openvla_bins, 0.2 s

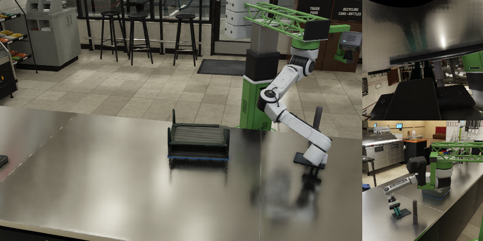R 690 187 1705, 44 14 89, -86 -23 46, 11. Base. Camera 965, -1 -89 -45

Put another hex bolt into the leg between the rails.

128 129 129 128 128 128 0 128 128 128
